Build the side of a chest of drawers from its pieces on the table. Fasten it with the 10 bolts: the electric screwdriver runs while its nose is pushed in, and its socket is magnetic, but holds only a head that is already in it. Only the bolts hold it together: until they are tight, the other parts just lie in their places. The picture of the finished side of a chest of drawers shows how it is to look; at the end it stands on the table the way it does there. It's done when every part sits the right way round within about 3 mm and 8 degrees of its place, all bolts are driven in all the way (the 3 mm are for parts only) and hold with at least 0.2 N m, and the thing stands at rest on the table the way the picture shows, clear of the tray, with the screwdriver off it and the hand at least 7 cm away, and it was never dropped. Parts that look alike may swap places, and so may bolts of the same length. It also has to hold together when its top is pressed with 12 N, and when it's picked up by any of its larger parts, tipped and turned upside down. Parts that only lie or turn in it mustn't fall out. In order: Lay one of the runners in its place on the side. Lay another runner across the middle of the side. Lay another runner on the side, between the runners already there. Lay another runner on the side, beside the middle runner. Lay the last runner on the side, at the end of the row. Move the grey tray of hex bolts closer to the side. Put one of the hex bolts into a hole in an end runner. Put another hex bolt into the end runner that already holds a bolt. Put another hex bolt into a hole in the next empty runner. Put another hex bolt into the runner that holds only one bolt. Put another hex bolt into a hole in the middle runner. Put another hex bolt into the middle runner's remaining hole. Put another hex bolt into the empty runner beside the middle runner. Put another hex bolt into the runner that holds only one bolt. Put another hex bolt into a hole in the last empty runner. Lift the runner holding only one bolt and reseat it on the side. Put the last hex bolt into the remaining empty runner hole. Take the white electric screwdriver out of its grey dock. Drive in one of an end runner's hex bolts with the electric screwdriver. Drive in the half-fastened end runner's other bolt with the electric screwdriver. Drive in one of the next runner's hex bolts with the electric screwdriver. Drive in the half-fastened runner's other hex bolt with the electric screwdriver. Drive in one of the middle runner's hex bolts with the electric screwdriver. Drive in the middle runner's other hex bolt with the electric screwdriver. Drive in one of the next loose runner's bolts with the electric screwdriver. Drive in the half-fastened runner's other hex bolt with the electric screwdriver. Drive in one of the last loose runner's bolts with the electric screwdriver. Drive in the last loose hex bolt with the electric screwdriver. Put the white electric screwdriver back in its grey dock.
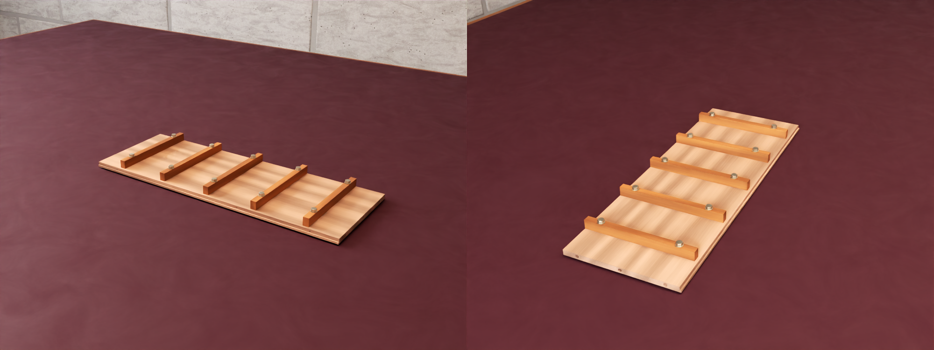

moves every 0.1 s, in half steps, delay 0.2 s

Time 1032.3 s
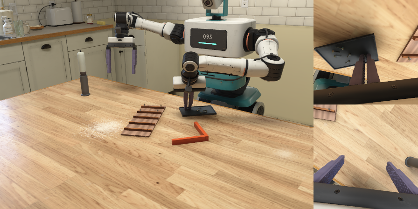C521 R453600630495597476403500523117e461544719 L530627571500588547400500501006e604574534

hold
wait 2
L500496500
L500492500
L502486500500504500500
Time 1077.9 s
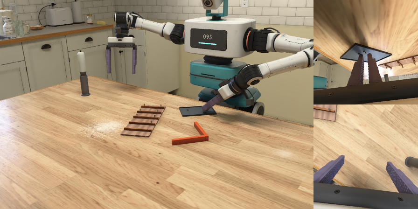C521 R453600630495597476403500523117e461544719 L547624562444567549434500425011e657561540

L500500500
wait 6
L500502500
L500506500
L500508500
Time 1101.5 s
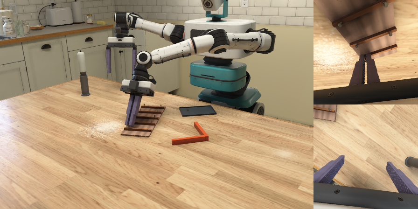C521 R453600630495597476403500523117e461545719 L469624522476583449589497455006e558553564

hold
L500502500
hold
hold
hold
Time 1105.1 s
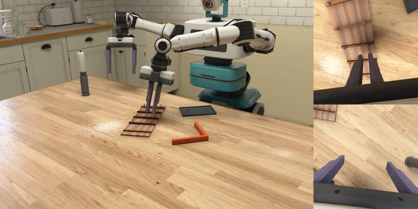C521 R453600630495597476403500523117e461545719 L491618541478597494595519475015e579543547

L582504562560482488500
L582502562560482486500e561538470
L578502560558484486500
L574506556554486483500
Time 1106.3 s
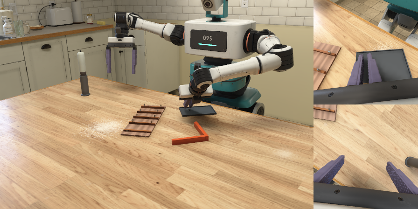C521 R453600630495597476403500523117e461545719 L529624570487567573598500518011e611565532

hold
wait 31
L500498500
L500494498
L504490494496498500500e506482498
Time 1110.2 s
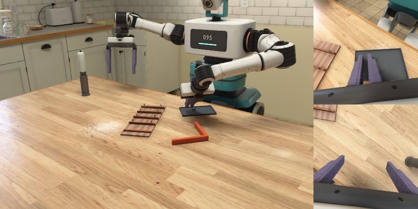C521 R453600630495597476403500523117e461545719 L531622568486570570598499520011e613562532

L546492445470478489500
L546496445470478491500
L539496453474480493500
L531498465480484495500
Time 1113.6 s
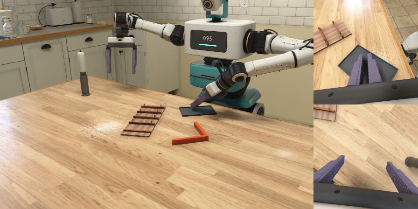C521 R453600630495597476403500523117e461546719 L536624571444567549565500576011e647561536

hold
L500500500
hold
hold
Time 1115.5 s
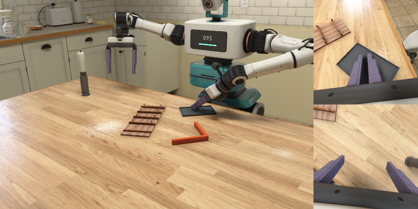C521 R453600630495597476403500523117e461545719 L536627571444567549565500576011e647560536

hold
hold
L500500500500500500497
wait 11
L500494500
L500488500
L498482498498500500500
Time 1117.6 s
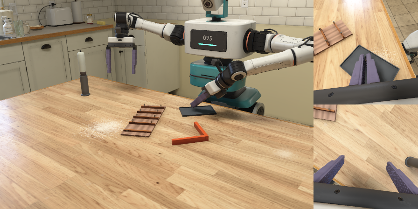C521 R453600630495597476403500523117e461545719 L535622570444569547566502575006e647559536

L451488451454518497500
L442492440446522495500
L436496432440526492500
L436498430438528488500
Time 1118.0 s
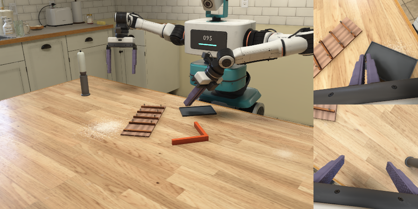C521 R453600630495597477403500523117e461545719 L526618560450581530574522563006e636551534

L436498432440528486500
L436498432440530482500e391456527
L436500430441530478500
L436500430443530476500
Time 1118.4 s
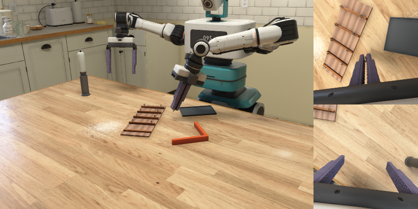C521 R453600630494597477403500523117e461545719 L511618545462593500588536531006e614542535

L436500428445530474500
L438502432449528473500
L444506438455526473500
L455512449463522475500
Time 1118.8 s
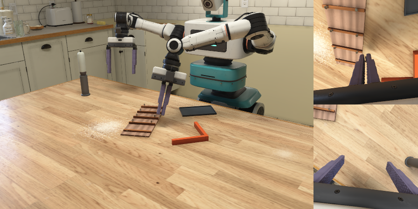C521 R453600630494597477403500523117e461545719 L497617529477592467597523496006e589537544

L465516461471516481500
L479520475480510487500
L488520486488506492500
L494516494
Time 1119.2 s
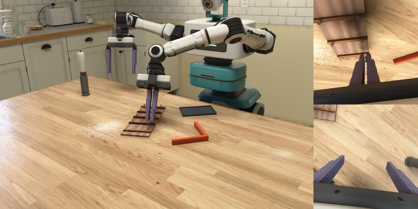C521 R453600630495597477403500523117e461545719 L488619519486584447598503479006e571541554

L498512498
hold
hold
hold
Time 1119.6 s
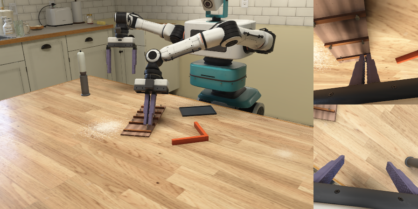C521 R453600630495597476403500523117e461545719 L487622517488582445597499477006e568544556

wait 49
L500496500
L500490500
L502482502502500500500
L506478506504500498500
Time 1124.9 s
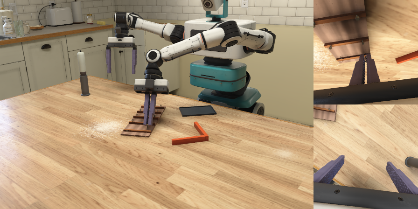C521 R453600630495597476403500523117e461545719 L487622517487582445597499477006e568544556

L518476514512500494500
L529478527522502493500
L543486539532502489500
L555494550540502485500
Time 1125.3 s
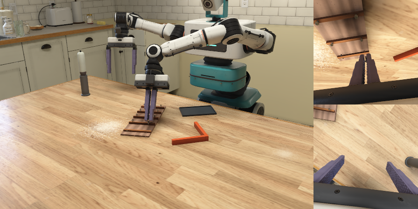C521 R453600630495597476403500523117e461545719 L489618519489585449597499477006e570542555

L564500560548502483500e533498475
L574504568555504481500
L578506572559504480500
L578510570561504480500
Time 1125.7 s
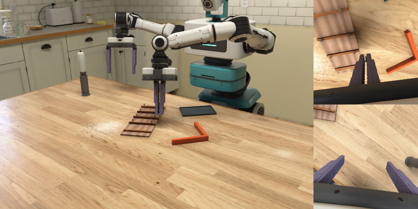C521 R453600630495597476403500523117e461545719 L500616530497597476597497474006e577540550

L578510570561504480500
L580510570559502482500
L578510570559502482500
L576512570557504482500e529548477
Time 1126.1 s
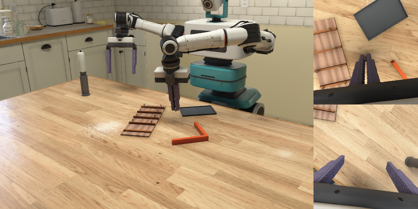C521 R453600630495597476403500523117e461546719 L517617546511597520595496469006e585546543

Re500498500 L566514562550504485500
L555516550542502487500e522546487
Re500504498 L541520537532500489500
L527520527522500495500e508530496
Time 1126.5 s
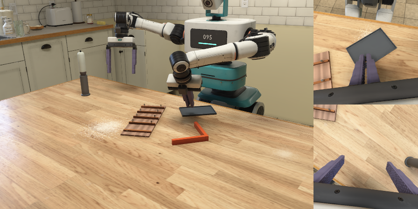C521 R453600630495597476403500523117e461545719 L533620561522580556594499466006e592556537

Re500506498 L516522514512502496500
L504516504504500498500e496508502
Re500506498 L502514502
L500504500
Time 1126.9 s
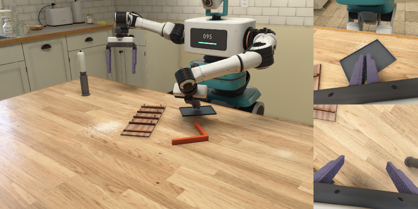C521 R453600629495597476403500523117e461544719 L540624567526567569594500465006e595564536

L500504500
hold
hold
hold
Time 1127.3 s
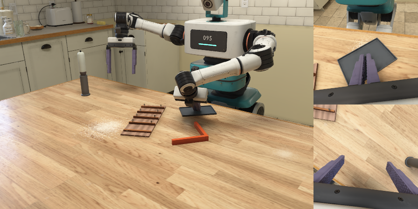C521 R453600629495597476403500523117e461545719 L540626568526567570594500465006e594565536

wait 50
L500500500500500500505
hold
hold
hold
hold
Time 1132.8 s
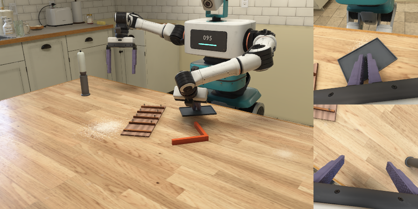C521 R453600630495597476403500523117e461545719 L540626568526567570594499465011e594565536

L500498500
L500492500
L494486496498498500500
L486484492494492500513
L475482481488484498500e496474502
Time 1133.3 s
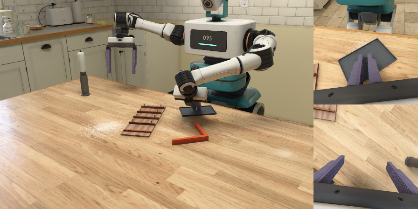C521 R453600630495597476403500523117e461545719 L540625568526567570594499466011e594565536

L465482471484476496500
L451484463478468493500
L439490454474458493500
L431494450476452495500
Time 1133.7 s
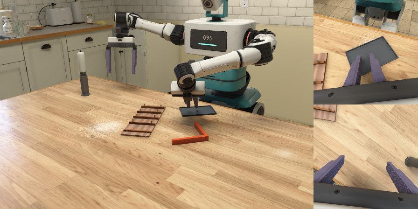C521 R453600630495597476403500523117e461545719 L533621562518573566598494480024e593560537

L429496446478448497500
L427496446478446499500
L427494446482446502500e490478508
L427494446486446502500
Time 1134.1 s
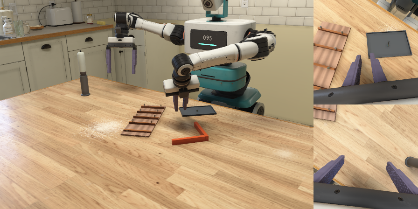C521 R453600630495597476403500523117e461545719 L518620551498584555598490519024e590556538

L427494446488444504500
L427496446492444508500
L429496446494444510500
L429496446498442510500
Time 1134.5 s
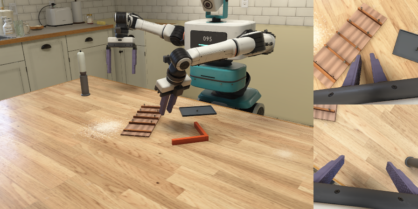C521 R453600630495597476403500523117e461546719 L502618538476588540581495558024e587552540

L429494448502444514500
L431500450504448516500
L437504452506452516500
L447510461506460514500
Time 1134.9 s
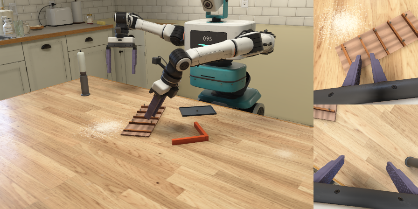C521 R453600630495597476403500523117e461546719 L487617526455585525550501587024e585553541

L459516469504470512500
L473522479504480508500
L484522488502490504500
L492518494500496502500
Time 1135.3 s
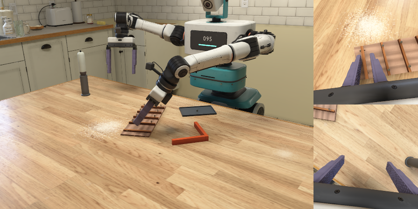C521 R453600630495597476403500523117e461546719 L476620518441580514524500597024e583556542

L498514498
L500508500
hold
hold
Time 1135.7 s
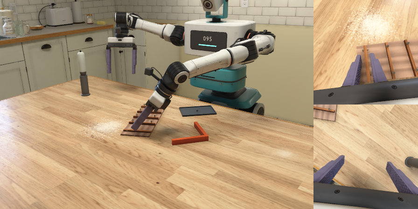C521 R453600630495597476403500523117e461546719 L475623517440579513521500598024e581560542

L500500500
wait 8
L500504500
L500508500
L500510500
L500510500
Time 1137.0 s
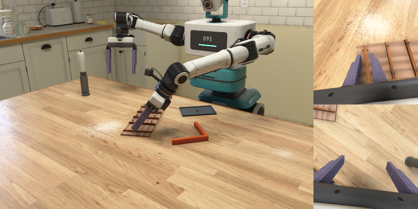C521 R453600630495597476403500523117e461546719 L474624517440579513521500598024e582560542

L500508500
hold
hold
L500500500500500500483
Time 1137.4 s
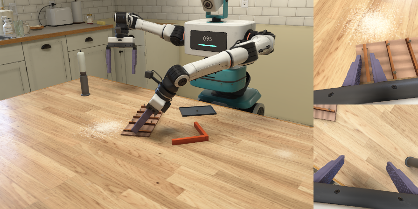C521 R453600630495597476403500523117e461546719 L474626517440579513521500598024e581561542

hold
hold
hold
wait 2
L500500500500500500497
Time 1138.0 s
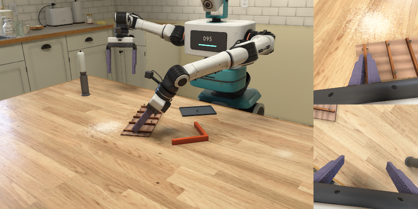C521 R453600630495597476403500523117e461546719 L474626517440579513521500598008e581561542

hold
hold
hold
hold
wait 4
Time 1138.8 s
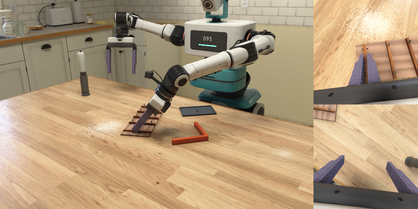C521 R453600630495597476403500523117e461546719 L474626517440579513521500598008e581561542

hold
hold
hold
hold
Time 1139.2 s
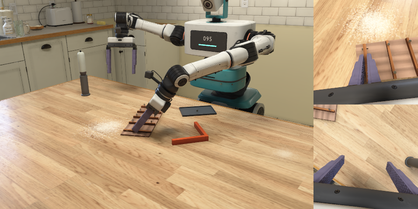C521 R453600630495597476403500523117e461546719 L474626517440579513521500598008e581561542

L500498500
L500494500
L500484502
L502476504500502500500e504478498
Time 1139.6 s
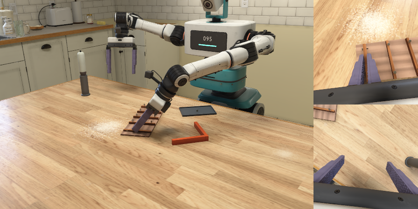C521 R453600630495597476403500523117e461546719 L474625517440579513521500598008e581561542

R504498496500504498500e498492496 L508470510496508500500
R512500490498508494500 L513466522492516502500
R523498479498514490500 L523468535486526502500
R533494465496522486508 L533466549482536504500e544458485
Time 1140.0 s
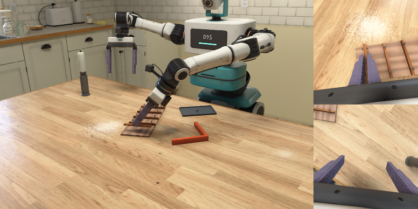C521 R453600629495597477403501525117e461544719 L476620519440579514525502597008e583557542

R549494451497532478500 L542474561478544503500
R562494440497540472500e493466454 L548478569474550503500
R568492432497544470500 L550478573474554505500
R572490428497546468500 L550480575474558505500
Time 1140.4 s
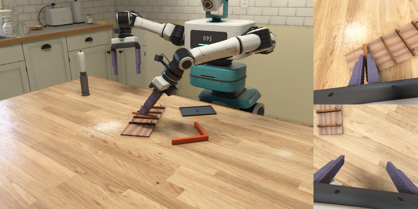C521 R462599620504597475411515544123e460542713 L483613531443580518552518584008e592549538

R572490426499548464500 L550480575476558507500
R572490428501548464500e500474442 L550478575476558509500
R574490428503546464500 L552480577478558509500
R574490426505546464500 L552480577478556509500
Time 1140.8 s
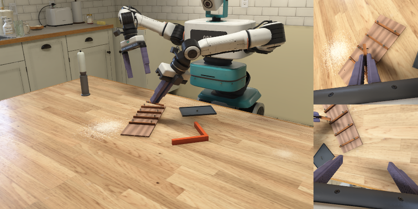C521 R478597604518594470439534571125e458535700 L494608547448582525579536550008e603544536

R572492426507544464500 L550480575478556511500
R570492430507542464500e510484440 L548478573480556511500
R562492438507536466500 L542482565484550512500
R549492449507530472500 L534486555488540510500e514496500
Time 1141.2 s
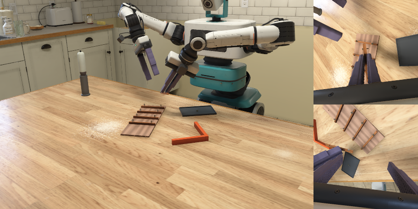C521 R495595588532589467478541588125e459530686 L505604565453583531587548505008e611543535

R537494463507522480500 L525492541492530506500
R525494477504514488500 L517494526496520504500
R512496486500506494500 L510496514498510502500
hold
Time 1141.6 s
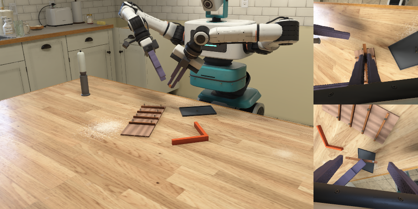C521 R505594578541584464504537593125e461528676 L512601576457583536581553476008e615542535

R500500500500500498500 L500500502500502500500
hold
hold
hold
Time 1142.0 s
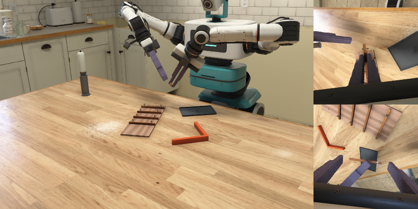C521 R506593577543583464507537593125e462528674 L513601577457583536580553473008e615542535

hold
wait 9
R502502498
R504508496
R508516494
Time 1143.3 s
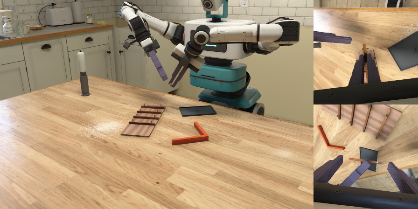C521 R506593577542583464507537593125e462528674 L513601577457583537580553473008e615542535

R512524492
R516528490
R514526490498502500500
R510520490
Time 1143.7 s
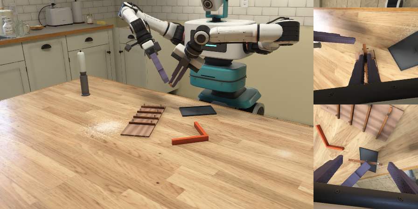C521 R508597575542583464507537593125e462529672 L513601577457583537580553473008e615542535

R506512494500500500500
R504506498
R502502500
hold
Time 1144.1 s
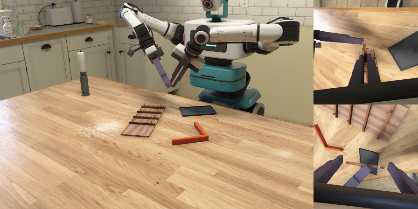C521 R511601573542583463507537592125e462530670 L513601577457583537580553473008e615542535

R500500500500500500477
hold
R500502500
hold
hold
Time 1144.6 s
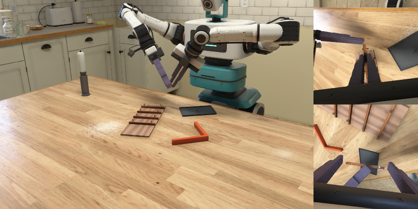C521 R511601573542583463507537592125e462530669 L513601577457583537580553473008e615542535

R500500500500500500493
hold
hold
R500500500500500500504
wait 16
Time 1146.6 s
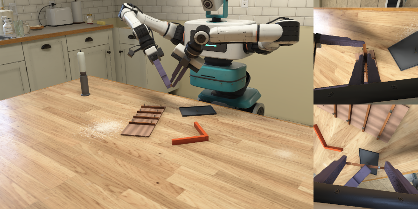C521 R511602573542583463507537592106e462530669 L513601577457583537580553473008e615542535

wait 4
L500500498500500500516
hold
hold
L500500500
hold
L500498500
